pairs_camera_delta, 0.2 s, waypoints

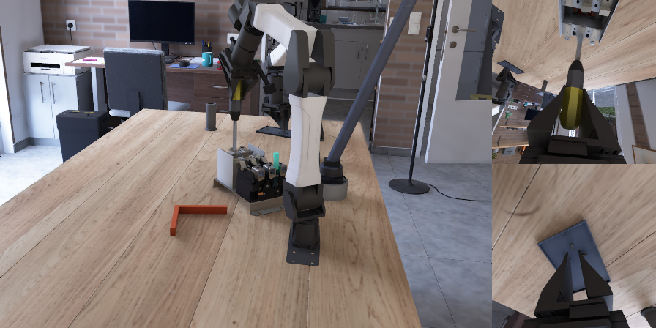R 152 -145 1980, 3 96 27, -69 22 -69, 17. L -23 -182 1357, -30 59 75, -88 13 -46, 30. Camera 1302, 3 -94 -33

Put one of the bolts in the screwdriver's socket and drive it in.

R: position x=+0 y=+0 z=+0 rotation rx=+0.0 ry=+0.6 rz=+0.2 grip=-1 | L: position x=+1 y=-3 z=-2 rotation rx=+0.5 ry=-0.1 rz=+0.2 grip=-10
